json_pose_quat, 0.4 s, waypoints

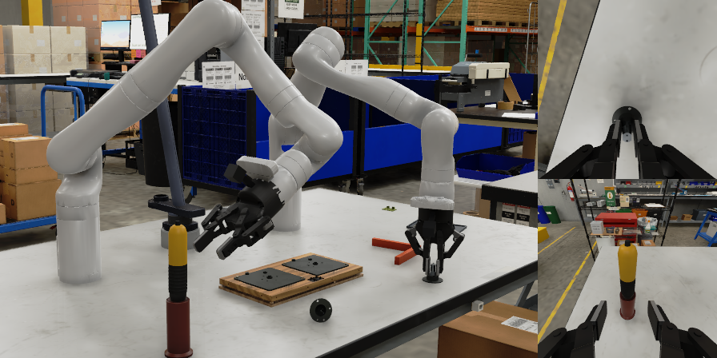R 538 -348 936, 0 -87 -49, -100 0 1, 55. L 615 225 798, 0 0 -100, -92 -40 0, 16. Camera 1469 -1156 1275, -69 70 -18, 71 71 1
{"right": {"position": [0.538, -0.348, 0.936], "rotation": [0.358, 0.612, -0.609, 0.355], "gripper": 0.055}, "left": {"position": [0.615, 0.225, 0.798], "rotation": [0.000, 0.836, -0.548, 0.000], "gripper": 0.016}}

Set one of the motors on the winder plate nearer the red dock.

{"right": {"position": [0.538, -0.347, 0.936], "rotation": [0.357, 0.610, -0.612, 0.353]}, "left": {"position": [0.615, 0.225, 0.796], "rotation": [0.000, 0.838, -0.545, -0.001], "gripper": 0.008}}
